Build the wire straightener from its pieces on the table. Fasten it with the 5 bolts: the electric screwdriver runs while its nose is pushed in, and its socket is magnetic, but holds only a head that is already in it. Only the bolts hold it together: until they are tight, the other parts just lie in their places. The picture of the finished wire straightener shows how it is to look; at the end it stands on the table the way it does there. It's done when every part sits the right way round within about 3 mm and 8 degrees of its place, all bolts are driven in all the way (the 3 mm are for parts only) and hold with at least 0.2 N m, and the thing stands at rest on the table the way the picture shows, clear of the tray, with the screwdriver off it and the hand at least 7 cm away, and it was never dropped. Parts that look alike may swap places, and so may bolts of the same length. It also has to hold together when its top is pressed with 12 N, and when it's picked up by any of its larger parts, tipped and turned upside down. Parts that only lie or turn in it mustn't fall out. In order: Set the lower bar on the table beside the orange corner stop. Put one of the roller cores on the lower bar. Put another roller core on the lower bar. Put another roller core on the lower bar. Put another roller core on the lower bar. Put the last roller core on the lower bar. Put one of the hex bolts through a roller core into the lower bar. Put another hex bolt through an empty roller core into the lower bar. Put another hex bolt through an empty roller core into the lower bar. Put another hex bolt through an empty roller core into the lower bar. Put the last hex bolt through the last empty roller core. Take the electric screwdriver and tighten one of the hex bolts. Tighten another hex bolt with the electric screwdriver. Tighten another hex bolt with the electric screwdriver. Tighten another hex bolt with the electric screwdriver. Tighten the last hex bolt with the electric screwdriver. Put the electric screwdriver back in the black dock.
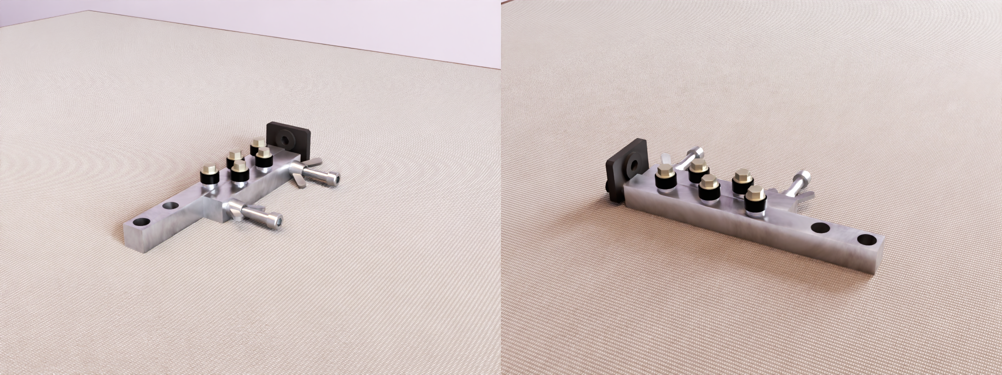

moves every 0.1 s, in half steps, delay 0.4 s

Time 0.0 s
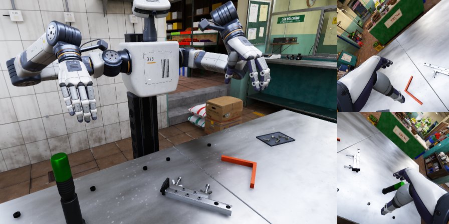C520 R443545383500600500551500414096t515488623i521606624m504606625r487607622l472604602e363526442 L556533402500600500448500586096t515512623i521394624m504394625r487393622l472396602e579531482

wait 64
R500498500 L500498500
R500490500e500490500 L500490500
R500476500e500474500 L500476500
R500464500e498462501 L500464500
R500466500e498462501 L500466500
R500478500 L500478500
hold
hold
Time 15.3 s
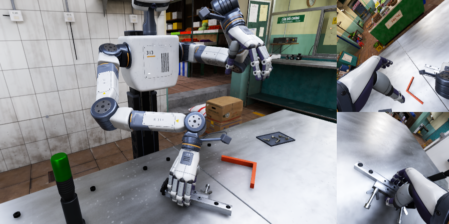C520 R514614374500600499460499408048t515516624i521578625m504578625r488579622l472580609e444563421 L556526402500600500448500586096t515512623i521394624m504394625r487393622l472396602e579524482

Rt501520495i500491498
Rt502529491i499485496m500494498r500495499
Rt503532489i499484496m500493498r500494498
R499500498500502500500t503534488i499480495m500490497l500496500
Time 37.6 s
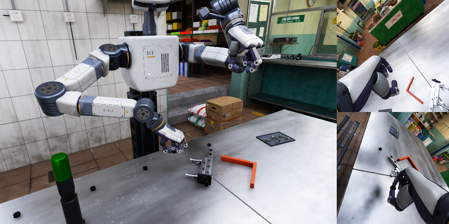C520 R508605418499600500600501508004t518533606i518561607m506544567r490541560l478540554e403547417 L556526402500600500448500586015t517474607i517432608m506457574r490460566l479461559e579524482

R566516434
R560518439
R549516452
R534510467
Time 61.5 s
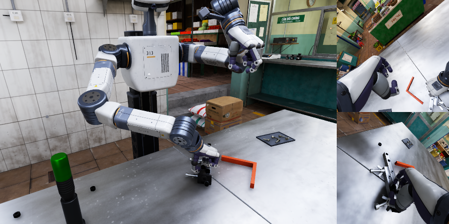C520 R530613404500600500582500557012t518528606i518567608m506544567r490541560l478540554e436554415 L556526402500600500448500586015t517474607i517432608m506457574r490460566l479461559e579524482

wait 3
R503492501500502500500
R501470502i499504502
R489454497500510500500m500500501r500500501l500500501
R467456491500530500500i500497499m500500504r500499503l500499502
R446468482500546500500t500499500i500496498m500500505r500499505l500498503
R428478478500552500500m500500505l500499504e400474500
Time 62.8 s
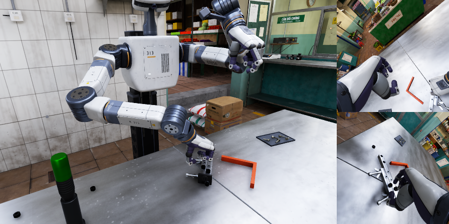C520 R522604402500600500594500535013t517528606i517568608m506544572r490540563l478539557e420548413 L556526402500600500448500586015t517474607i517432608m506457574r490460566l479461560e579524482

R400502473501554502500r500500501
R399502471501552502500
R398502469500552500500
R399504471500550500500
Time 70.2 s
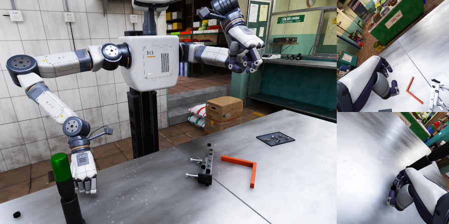C520 R434619386500600500542500409007t517531605i518563607m507544569r490540562l479539556e363526442 L556526402500600500448500586015t517474607i517432608m506457574r490460566l479461560e579524482

Rt500502500
Ri500498500m500501499
Rt500502500
Ri500498499
Ri500497499
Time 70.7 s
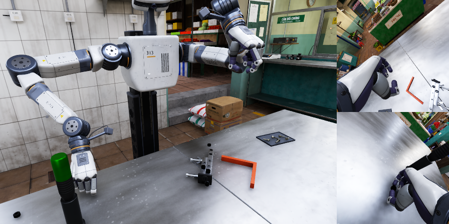C520 R434619386500600500542500409005t517532606i518562607m507543567r490541560l479541554e363526442 L556526402500600500448500586015t517474607i517432608m506457574r490460566l479461560e579524482

Rt500502499
hold
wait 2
Rt501503499
hold
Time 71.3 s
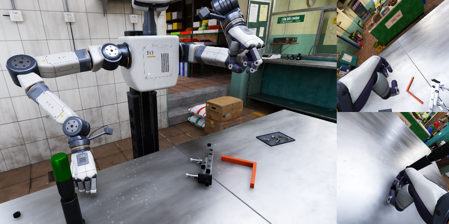C520 R434619386500600500542500409005t517533606i518561607m507544566r490542560l479541554e363526442 L556526402500600500448500586015t517474607i517432608m506457574r490460566l479461560e579524482

hold
hold
hold
hold
hold
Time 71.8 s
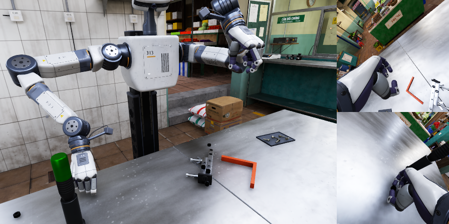C520 R434619386500600500542500409004t518533606i518561607m507544566r490542560l479541554e363526442 L556526402500600500448500586015t517474607i517432608m506457574r490460566l479461560e579524482

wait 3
R500498500
R500478500
R504452500t500502499
R530438504
R559438511
R583456514500500500500
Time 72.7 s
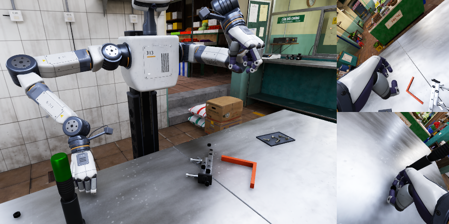C520 R434617386500600500542500409004t518533606i518561607m507544566r490542560l479541554e362525443 L556526402500600500448500586015t517474607i517432608m506457574r490460566l479461560e579524482

R598474512
R603488516
R603494521
R604498523
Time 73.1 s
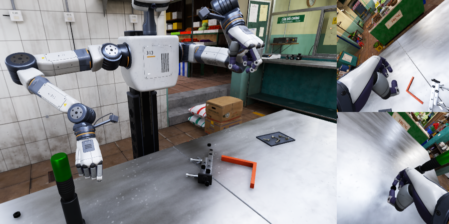C520 R445605388500600500542500409004t518533606i518561607m507544566r490542560l479541554e364525441 L556526402500600500448500586015t517474607i517432608m506457574r490460566l479461560e579524482

R604500523e577564453
R601502522
R599504523
R596506520
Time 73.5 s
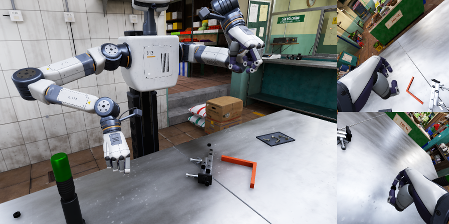C520 R467604392500600500542500409004t518533606i518561607m507544566r490542560l479541554e376540432 L556526402500600500448500586015t517474607i517432608m506457574r490460566l479461560e579524482

R595506519497500499500
R598508521e596538479
R597512522
R598514521
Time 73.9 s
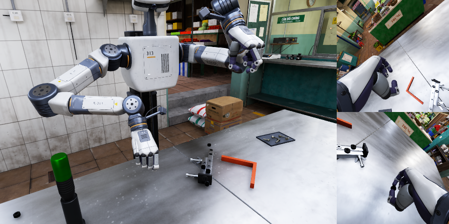C520 R488604397500600500542500409004t518533606i518561607m507544566r490542560l479541554e394552424 L556526402500600500448500586015t517474607i517432608m506457574r490460566l479461560e579524482

R598516521
R594512517e595520498
R584510515
R562508514
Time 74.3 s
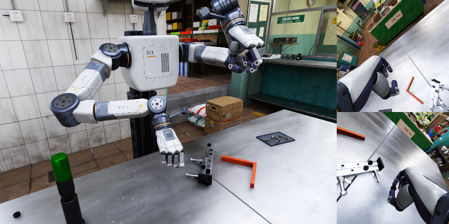C520 R509607401500600499542499409004t518533606i518561607m507544566r490542560l479541554e415560420 L556526402500600500448500586015t517474607i517432608m506457574r490460566l479461560e579524482

R542508509t500502500
R521506505
hold
R501500502t500503499
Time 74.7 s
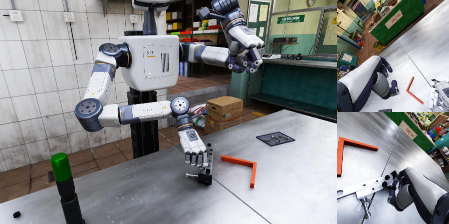C520 R527609404500600499542499409004t518533606i518561607m507544566r490542560l479541554e432564421 L556526402500600500448500586015t517474607i517432608m506457574r490460566l479461560e579523482

hold
hold
hold
hold
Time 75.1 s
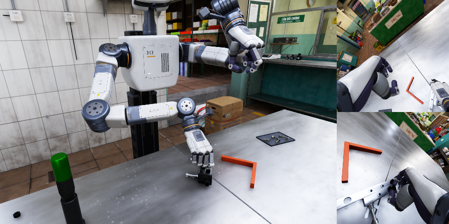C520 R529610405500600499542499409005t518533606i518561607m507544566r490542560l479541554e435565421 L556526402500600500448500586015t517474607i517432608m506457574r490460566l479461560e579524482

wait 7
R513500507
R529500516
R530504518
R523508512
R513512507
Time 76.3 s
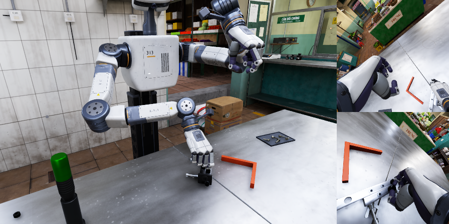C520 R530610405500600499542499409004t517533606i518561607m507544566r490542560l479541554e436565421 L556526402500600500448500586015t517474607i517432608m506457574r490460566l479461560e579524482

R504512503
R500510500
R500508500
hold
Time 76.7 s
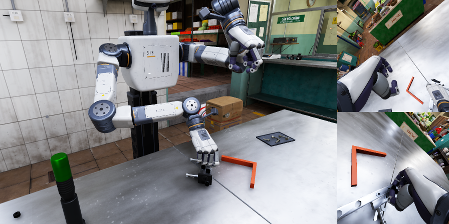C520 R535611408500600499542499409004t517533606i518561607m507544566r490542560l479541554e441566423 L556526402500600500448500586015t517474607i517432608m506457574r490460566l479461560e579524482

hold
R500502500
Rt500502499
Rt500501500i500499500
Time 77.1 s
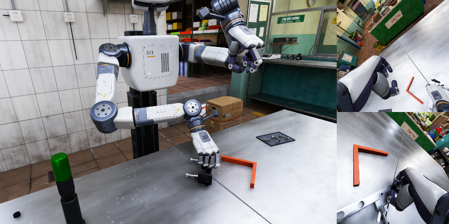C520 R535613408500600499542499409004t517533606i518561607m507544566r490542560l479541554e441567423 L556526402500600500448500586015t517474607i517432608m506457574r490460566l479461560e579524482

Rt500499500i500501500
Rt500497500i500503500
Rt500495500i500505500
hold
Ri499502500m500500502r500500502l500500501
Rt500498501
Rt500498501r500499501
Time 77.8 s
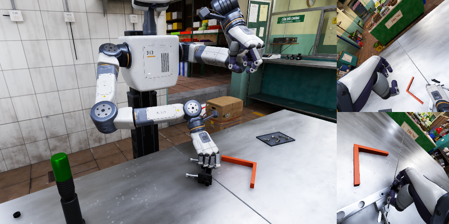C520 R535613408500600499542499409009t517530606i518564607m507544566r490542560l479541554e441567423 L556526402500600500448500586015t517474607i517432608m506457574r490460566l479461560e579524482

Rl500499501
Rt500497501
hold
Rt499497501
hold
Rt499497501
Rt500497501
hold
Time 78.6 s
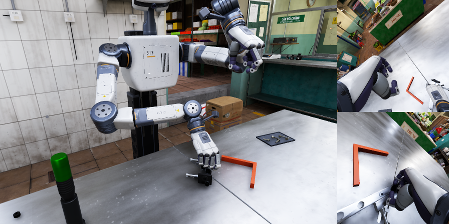C520 R535613408500600499542499409011t517529606i517566608m506544568r490541561l478540556e441567423 L556526402500600500448500586015t517474607i517432608m506457574r490460566l479461560e579524482

Rt500499500
hold
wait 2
Rt501500500
hold
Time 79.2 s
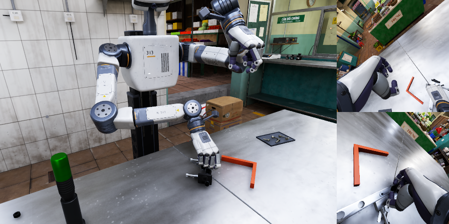C520 R535613408500600499542499409013t517527606i517566608m506544568r490541561l478540556e441567423 L556526402500600500448500586015t517474607i517432608m506457574r490460566l479461560e579524482

hold
Rt500501501
hold
hold
hold
Rt500501500
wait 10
R500498500
R500478500e503486489
R501456502498498501500m500499501r500500501
R499454503492484498500m500499503r500500502l500500502
R495466503484468495500m500499506r500499505l500499504
R490476503477458496500r500500502l500500502
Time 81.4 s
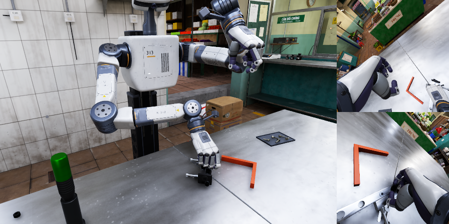C520 R535612408500600499542499409012t517528607i517566608m506544568r490541561l478540556e441566423 L556526402500600500448500586015t517474607i517432608m506457574r490460566l479461560e579524482

R489482506475454496500t500501500r500500502l501500502
R491484505473454497500t500503499i500497499m500501499r500501500l501500500
R491486505472454499500t501505498i501495498m500500497r500500497l500500497e454474487
R491488505470454500500t501507497i501493497m500500497r500500497l500500497
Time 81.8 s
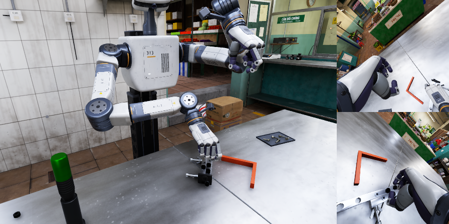C520 R535604409503599489558489420011t517528607i517566608m507543574r490540565l478539559e436562419 L556526402500600500448500586015t517474607i517432608m506457574r490460566l479461560e579524482

R489490504470454500500t501504499i501496499m500500497r500500497
R487492505470456503500t500503499i500497500m500500497r500500497l501501498
R488492507470458503500t499495502i499503502m500500504r500500504l500500503
R488494507467458502500t499496502i499504502r500501504l500500502
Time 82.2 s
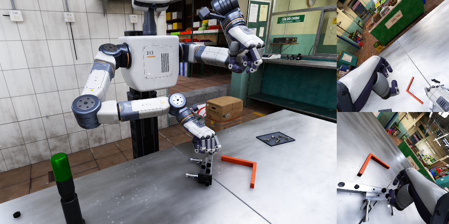C520 R533600409511595470582474448004t518533605i518561606m507543571r490540563l479540557e426558417 L556526402500600500448500586015t517474607i517432608m506457574r490460566l479461560e579524482

R488494507467456502500i500503502r500501503
R487496505467458502500i500500501r500500501l500500502e465472494
R486498503465458503500r500499501l500499502
R486500503465460503500t500503499i500497499m500500499r500499500l500500501
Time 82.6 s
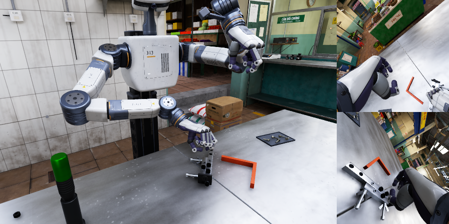C520 R531598410521586454593468484005t517532606i518562607m507543573r490541565l479540558e417554416 L556526402500600500448500586015t517474607i517432608m506457574r490460566l479461560e579524482

R485500502465460503500t500501500i500499500m499500500r500500501
R483500502463460504500t500503499i500497499m500500499r500500499l500500499
R485500502463460504500t501504498i501496498m500500497r500500497l500500497
R486500503465460503500t501507497i501494497
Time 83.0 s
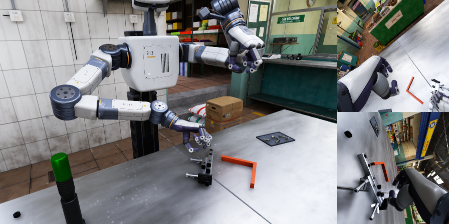C520 R529597410536573442593471521005t517532606i518562608m507543574r490540566l479539560e410548415 L556526402500600500448500586015t517474607i517432608m506457574r490460566l479461560e579524482

R483502502464462501500t501504499i501496499m500500497r500500497l501501497
R483502502463462502500t500503499i500497499m500500497r500500497l501501498
R485504502463462502500t499495502i499503502m500500504r500500503l500499503
R486502499463460502500t499496502l499500503
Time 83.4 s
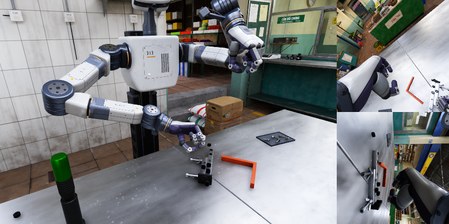C520 R526596411552558437583484554000t518537604i519557606m506543571r490540563l479539557e404544416 L556526402500600500448500586015t517474607i517432608m506457574r490460566l479461560e579524482

R484502500463460502500i499503502m500501503r500501503
R484502500464462501500t500499501m500501501r500500502l500500502
R484504500464462501500r500500501
R484504500464460501500
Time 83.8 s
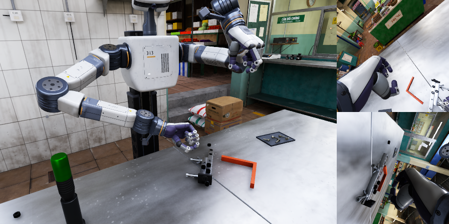C520 R523596411569541440564504577000t518536605i518558607m507543573r490540565l479539558e400542417 L556526402500600500448500586015t517474607i517432608m506457574r490460566l479461560e579524482

R484502500463460500500
R485502497465460499500
R485502497465458499500
R483502498466458500500
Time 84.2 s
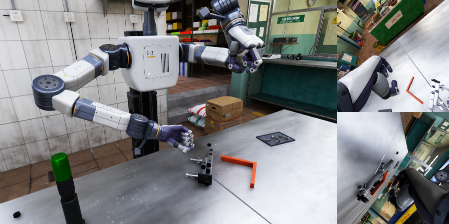C520 R521596412584527454539528588002t518535606i518559608m507544574r490540566l479539560e397541418 L556526402500600500448500586015t517474607i517432608m506457574r490460566l479461560e579524482

R483502498466458500500
R486500496468458500500
R487502498468456500500
R487502498470456500500
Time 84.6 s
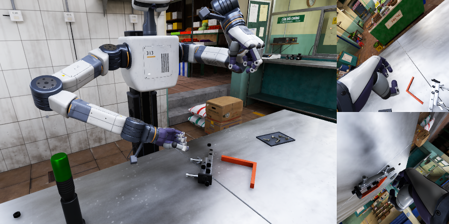C520 R517596413595517475513550585002t518535606i518559608m507544574r490540566l479539560e396541418 L556526402500600500448500586015t517474607i517432608m506457574r490460566l479461560e579524482

R486502496470454500500
R486502496472454499500
R489502497473454501500
R489500497476452502500
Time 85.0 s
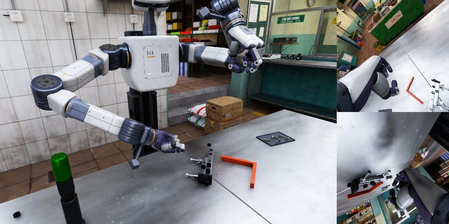C520 R514596413599514503487569571002t518535606i518559608m507544574r490540566l479539560e398540417 L556526402500600500448500586015t517474607i517432608m506457574r490460566l479461560e579524482

R488500500479450503500
R487500498479450503500
R490502499479450503500
R490500499481448503500
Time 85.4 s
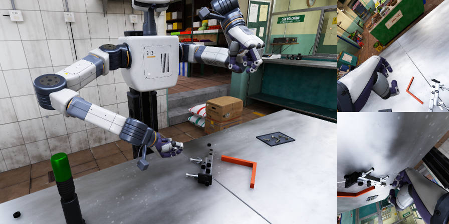C520 R511597414592518534466581548002t518535606i518559608m507544574r490540566l479539560e403539415 L556526402500600500448500586015t517474607i517432608m506457574r490460566l479461560e579524482

R490502499487448505500
R490502499490448508500
R488504500491448509500
R487504501493450508500e556486490
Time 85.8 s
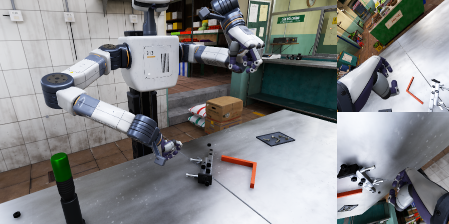C520 R508598415573527562452586519002t518535606i518559608m507544574r490540566l479539560e412538412 L556526402500600500448500586015t517474607i517432608m506457574r490460566l479461560e579524482

R488504502495456507500
R486504503497468506500
R484504504499482503500
R488502502501492502500
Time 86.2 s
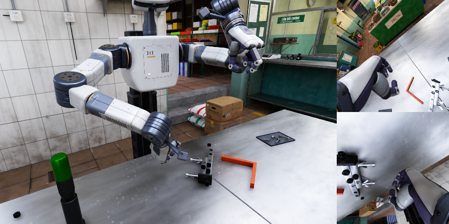C520 R504599415544535583445583494002t518535606i518559608m507544574r490540566l479539560e424536409 L556526402500600500448500586015t517474607i517432608m506457574r490460566l479461560e579524482

hold
hold
R501502502
hold
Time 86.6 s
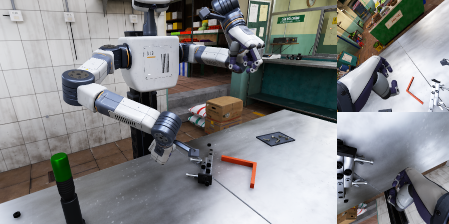C520 R500599416529537588444581484002t518535606i518559608m507544574r490540566l479539560e427535409 L556526402500600500448500586015t517474607i517432608m506457574r490460566l479461560e579524482

hold
hold
hold
hold
